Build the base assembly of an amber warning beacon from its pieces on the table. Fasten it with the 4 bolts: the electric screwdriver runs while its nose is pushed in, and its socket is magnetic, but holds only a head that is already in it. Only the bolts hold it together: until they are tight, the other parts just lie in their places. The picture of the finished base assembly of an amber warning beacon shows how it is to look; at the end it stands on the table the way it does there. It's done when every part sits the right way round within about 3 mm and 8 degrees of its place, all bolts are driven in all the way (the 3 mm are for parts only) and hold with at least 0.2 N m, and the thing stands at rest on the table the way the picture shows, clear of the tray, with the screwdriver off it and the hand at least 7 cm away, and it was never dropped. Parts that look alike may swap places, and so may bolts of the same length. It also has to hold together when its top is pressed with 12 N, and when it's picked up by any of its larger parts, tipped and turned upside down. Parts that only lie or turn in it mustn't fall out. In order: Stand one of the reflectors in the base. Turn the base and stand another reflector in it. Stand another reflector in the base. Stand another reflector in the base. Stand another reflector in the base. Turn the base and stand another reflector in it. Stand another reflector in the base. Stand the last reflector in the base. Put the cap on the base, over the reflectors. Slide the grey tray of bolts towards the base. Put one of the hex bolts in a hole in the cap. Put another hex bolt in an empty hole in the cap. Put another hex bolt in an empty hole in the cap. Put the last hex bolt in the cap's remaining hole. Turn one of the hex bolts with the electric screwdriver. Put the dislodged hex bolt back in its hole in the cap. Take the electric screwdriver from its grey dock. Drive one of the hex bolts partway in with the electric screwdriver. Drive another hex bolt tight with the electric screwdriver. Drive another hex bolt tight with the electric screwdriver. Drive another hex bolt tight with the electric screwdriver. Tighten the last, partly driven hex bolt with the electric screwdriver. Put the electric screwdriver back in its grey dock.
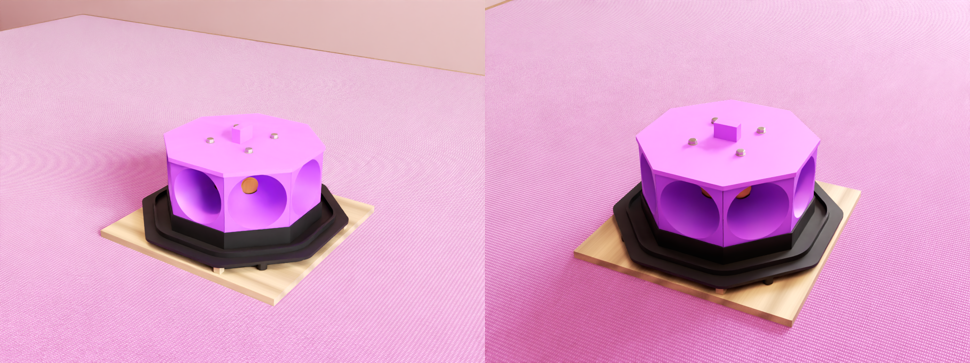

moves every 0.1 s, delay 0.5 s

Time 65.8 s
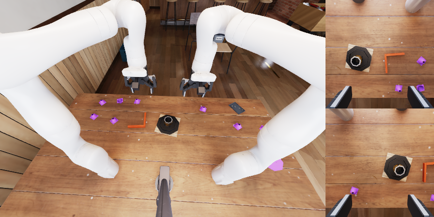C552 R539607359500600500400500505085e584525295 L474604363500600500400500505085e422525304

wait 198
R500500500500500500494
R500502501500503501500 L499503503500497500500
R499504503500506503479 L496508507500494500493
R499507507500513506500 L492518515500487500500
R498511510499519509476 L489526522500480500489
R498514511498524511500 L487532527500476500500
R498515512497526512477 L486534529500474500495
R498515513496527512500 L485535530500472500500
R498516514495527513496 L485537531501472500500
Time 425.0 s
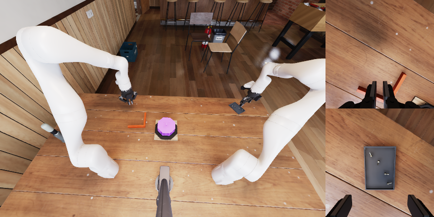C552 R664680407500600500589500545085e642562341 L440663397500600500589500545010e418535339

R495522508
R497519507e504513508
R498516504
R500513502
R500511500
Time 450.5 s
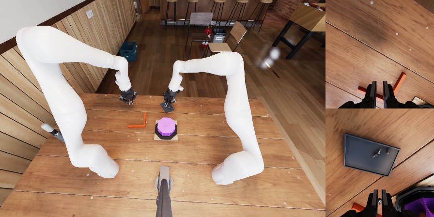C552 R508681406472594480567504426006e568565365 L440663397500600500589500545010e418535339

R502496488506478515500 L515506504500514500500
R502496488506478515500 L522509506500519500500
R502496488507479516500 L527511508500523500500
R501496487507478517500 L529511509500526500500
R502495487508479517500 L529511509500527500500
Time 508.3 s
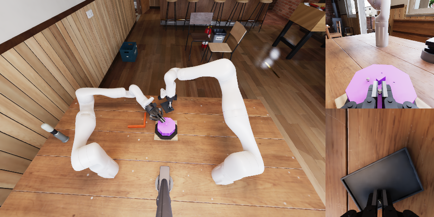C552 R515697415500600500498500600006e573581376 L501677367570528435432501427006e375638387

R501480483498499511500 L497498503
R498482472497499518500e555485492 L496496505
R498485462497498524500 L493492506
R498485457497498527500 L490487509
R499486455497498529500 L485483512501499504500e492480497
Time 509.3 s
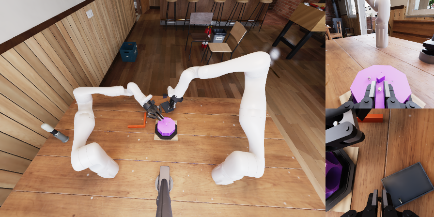C552 R514680397463593496495503600006e602570369 L497673370570528435432500427012e373635386

R499485457498498529500 L462496517510491527500
R499487459498499527500 L462497519511490527500
R499493466498499522500 L462496519511489526500e517436472
R499501476499499515500 L461495518512488525500
R499510487499499508500 L460496517513488525500
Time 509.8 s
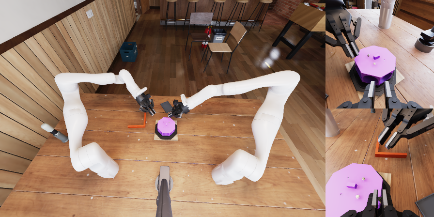C552 R513673373422562490490503599006e642590362 L481668378560559446442486420015e369605381

R499515494500500504500 L461495518514487524500
R500514498 L462495517515487522500
R500509499 L464495516515488520500
R501504501 L472496512512491515500
L481497508508493510500
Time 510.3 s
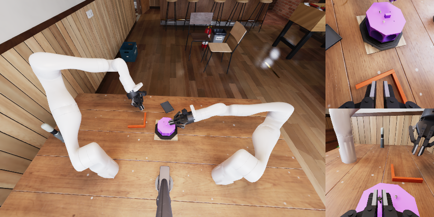C552 R513669356405529488488500599006e665633351 L460666388533590471468481407011e375570367

L491499504505496505500
hold
L499500501
hold
L500500500
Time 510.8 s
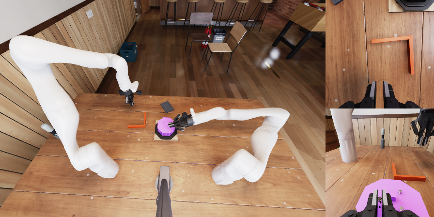C552 R513674356404527488488500599006e666643349 L442664396503600497493497400011e389547351

hold
hold
hold
hold
hold
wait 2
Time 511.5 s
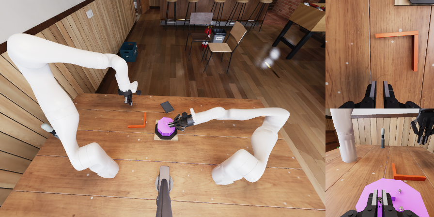C552 R513674356404527488488500599006e666643349 L441663397501600500495500400011e392545348

hold
L500500500500500501500
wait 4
R500503499500500501500 L502501500500498500500
R500506498501500501500 L505502501500494500500
R500506499501500501500 L510503502500487500500
R500503500 L515505503500480500500
R500502500 L519506504500476500500e525497505
R500502499 L520507504500473500500e537493501
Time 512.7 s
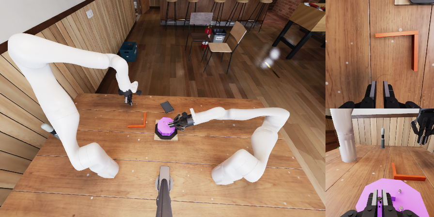C552 R513674356404527488488500599006e666643349 L441663397500600500495500400011e392545348

R500502500 L521507505500471500500e544490497
R500502500 L522507505501471500500e547491495
R500502500 L522507504501471500500e546494495
R500502500 L523506504501471500500e545496495
L522506505501472500500e540499496
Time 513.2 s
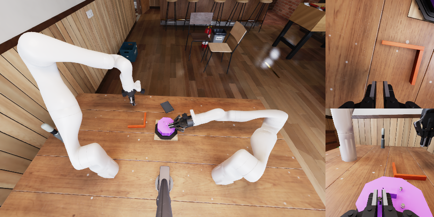C552 R513676355404526489488499599006e666646348 L447666398500600500522500402011e400544351

R501501500 L521506504500473500500
L519507504500474500500
L519507504500474500500
L520507504501474500500
L520507504501474500500
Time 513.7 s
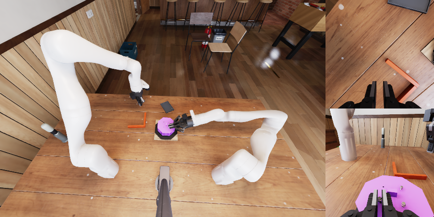C552 R513677355404526489488499599006e666647348 L458670400500600500569500428011e423541349

L520507504500474500500
L520507503500473500500
L521506503500473500500
L521507504500473500500
L520507505500472500500
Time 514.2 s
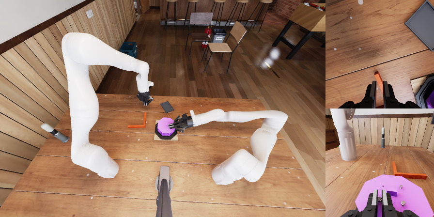C552 R513678355404526489488499599006e666648348 L469673402500600500595500469011e437543351

L521507504500472500500
L520507504500473501500
L520506505500473500500
L520507504500472500500
L521507504501472500500
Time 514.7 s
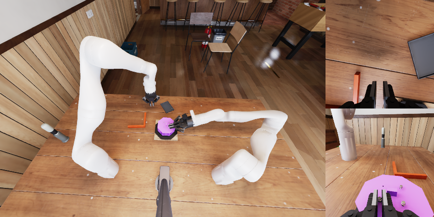C552 R513678355404526488488499599006e666648348 L480677404500600500598500519011e448547352

L522508503500473500500
L521507505500473500500
L520507505500473500500
L522507504500473500500
L520507504500472500500
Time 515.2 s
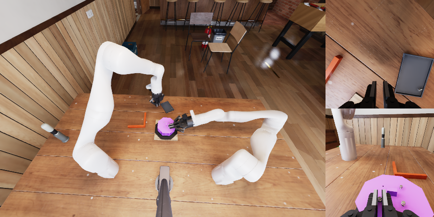C552 R513678355404526489488499599006e666648348 L490680406500600500576500565011e460553352

L520507504500472500500e526516494
L521508504500472500500e534520489
L522508504500471500500e539525486
L521508505500471500500e539528485
L521507505500473500500e532527488
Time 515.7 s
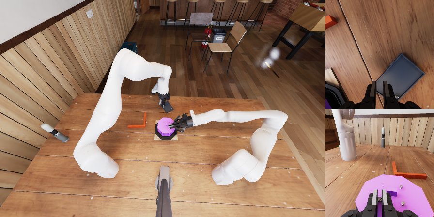C552 R513678355404526489488499599006e666647348 L502684408500600500535500594011e472559351

L520507504500475500500
L516505503500479500500
L509504502500486500500
L505503501500493500500
hold
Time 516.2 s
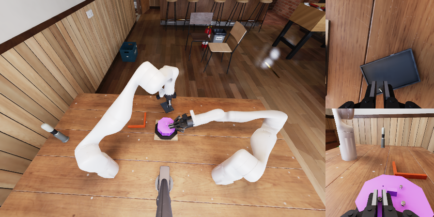C552 R513678355404526488488499599006e666648348 L513688411500600500482500598011e489571346

hold
L499500500500500500500
hold
hold
hold
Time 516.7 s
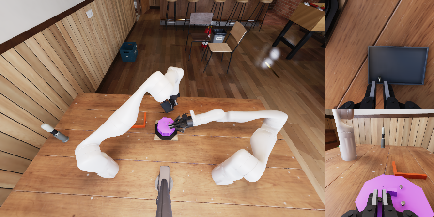C552 R513678355404526489488499599006e666648348 L520690412500600500452500588011e496579344

hold
hold
hold
hold
hold
hold
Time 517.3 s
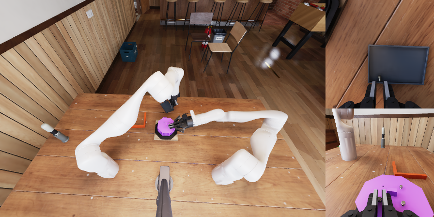C552 R513678355404526489488499599006e666648348 L520690412500600500452500588011e496579344

hold
hold
hold
hold
hold
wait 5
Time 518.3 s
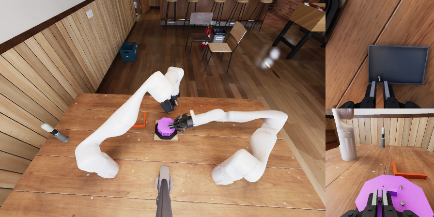C552 R513678355404526489488499599006e666648348 L520690412500600500452500588011e496579344

hold
hold
hold
hold
hold
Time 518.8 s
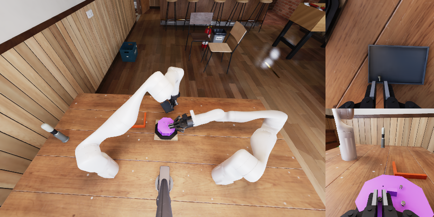C552 R513678355404526489488499599006e666648348 L520690412500600500452500588011e496579344

hold
hold
hold
hold
hold
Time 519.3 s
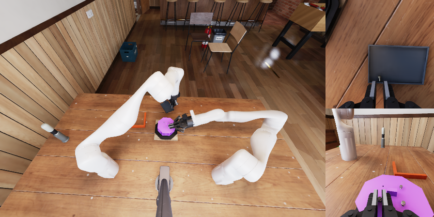C552 R513678355404526489488499599006e666648348 L520690412500600500452500588011e496579344

hold
hold
hold
hold
hold
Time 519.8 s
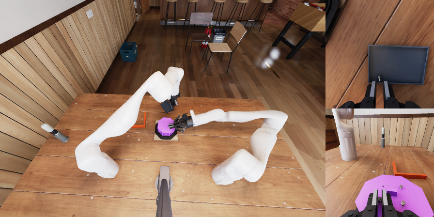C552 R513678355404526489488499599006e666648348 L520690412500600500452500588011e496579344

hold
hold
hold
hold
hold
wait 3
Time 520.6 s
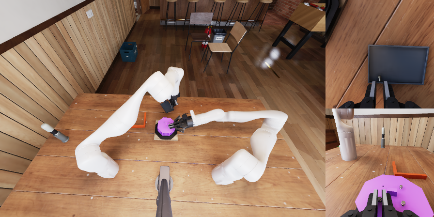C552 R513678355404526489488499599006e666648348 L520690412500600500452500588011e496579344

hold
L499502499
R500500500500500500514 L498504498
R500500500500500500506 L496507497500501500500
L494508497
L494509497500501500500
R502499500 L497507499
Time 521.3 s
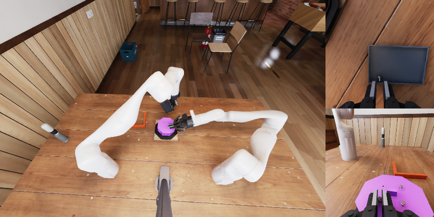C552 R513678355404526489488499599006e666648348 L520690412500600500452500588011e496579344

R504498501 L498506499
R507496501 L499506500
R510492502 L500505500
R513486502 L500503500
R518482501 L500501500
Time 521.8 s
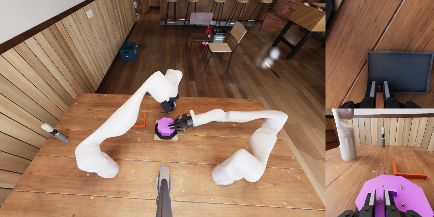C552 R513678355404526489488499599012e666648348 L518694411500600500453500588011e496579344

R525480500 L500500500500500500489
R533482500
R539484499e522504458
R543486498 L500500500
R545487498
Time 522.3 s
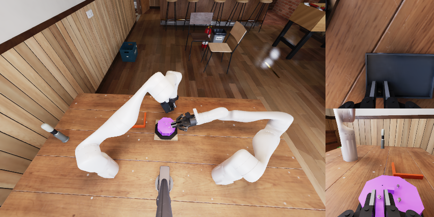C552 R518673356404526489488499599012e670646344 L518697411500600500453500588011e497580345

R546486498
R545486498
R543488499
R538490499
R527492499
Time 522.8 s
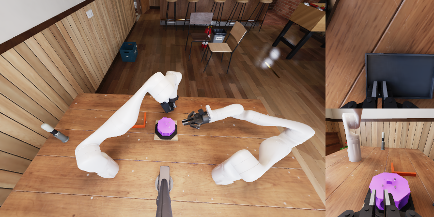C552 R538664355404526489488499599012e681644325 L518697411500600500453500588006e497580345

R515495499
R506498500
hold
R500500500
hold
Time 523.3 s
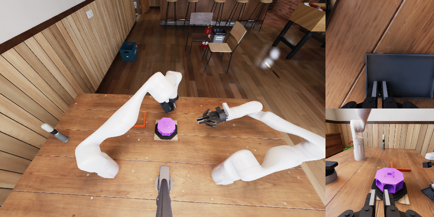C552 R560658354404526489489499599012e687642304 L518697411500600500453500588006e497580345

hold
hold
hold
hold
hold
hold
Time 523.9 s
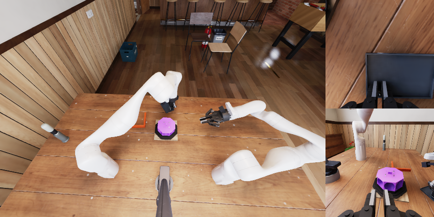C552 R563657354404526489488499599012e688641301 L518697411500600500453500588006e497580345

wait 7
L500497500
L500494500
L500486500
L500480500500501500500
L500477499500503499500
L499479497499506498500
L498485494499513496500
L497489491498519494500e479479505
L496494488498523493500e469475511
L496495488499526491500e459473517
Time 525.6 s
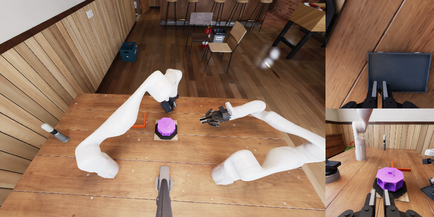C552 R562657354404526489488499599012e688642301 L518691411500600500454500589006e496577343

L496496487500528490500e453474521
L496495487501528490500e449478522
L496495487501527490500e449483523
L497494488502526489500e449488523
L496495488502524489500e450493522
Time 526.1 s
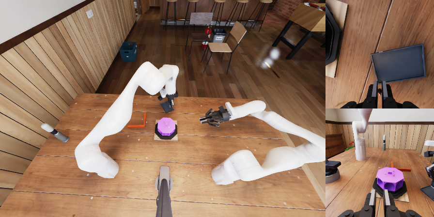C552 R563657354404526489488499599012e688642301 L516684407508600497479505598006e486567345

L497495488503523489500e455496519
L497496488503522490500
L497496489504522490500
L496496489505522490500
L496497489505521489500
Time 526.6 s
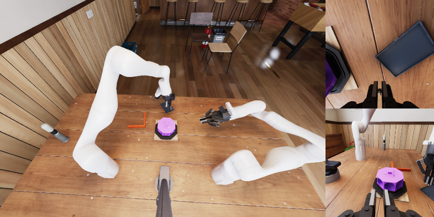C552 R563657354404526489488499599012e688642301 L514682400522597491530502595006e461557356

L496496489505521489500
L496497489506522488500
L496496488507522488500
L496497488508521488500
L497496488509521487500
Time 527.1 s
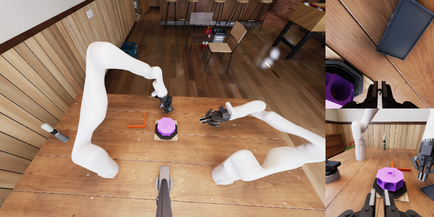C552 R562657354404526489488499599012e688642301 L512680394535593486565487575006e442555363

L496497488509521487500e461514514
L496496488510521486500
L496496488510521486500
L496495487511521485500
L495495487512521484500
